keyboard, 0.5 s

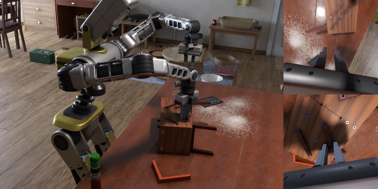R 217 723 1359, 0 100 -1, 76 1 65, 17. L 252 570 1597, 0 100 0, -93 0 38, 22. Base. Camera 885, 1 41 91, 100 -2 0

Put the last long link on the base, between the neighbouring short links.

R> a6 r21 s29 e10 z13
